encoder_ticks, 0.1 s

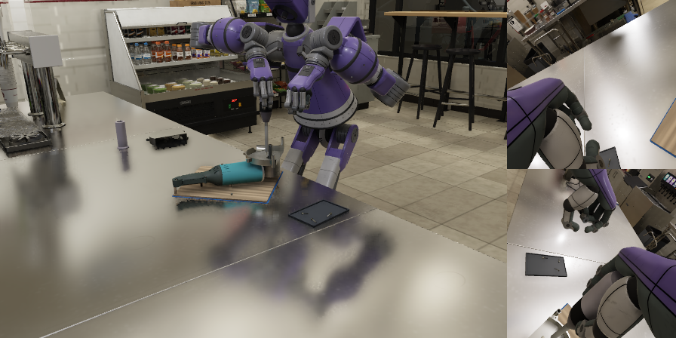R joints 131 7 -90 91 75 -61 47, 507 172 266, 0 5 -100, 72 70 4, 29, tips 15 24 124, 23 67 125, 6 68 125, -10 43 55. L joints 82 56 -25 104 58 -92 27, 560 325 262, 0 -3 -100, -100 0 0, 7, tips 18 -31 106, 18 -63 108, 6 -43 74, -10 -40 66. Torso joints 385. Base. Camera 1621 1036 572, -72 -60 -34, -63 78 -2
3534,2133,1024,3084,2901,1353,2578,29,15,24,124,23,67,125,6,68,125,-10,43,55,2986,2690,1763,3233,2708,1006,2350,7,18,-31,106,18,-63,108,6,-43,74,-10,-40,66,385,0,0,2048

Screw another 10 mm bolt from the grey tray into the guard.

3522,2137,1018,3092,2887,1360,2588,14,19,53,115,21,51,120,5,54,120,-10,43,55,2986,2695,1762,3228,2709,1005,2338,7,18,-32,107,18,-63,108,6,-43,74,-10,-40,66,384,0,0,2048
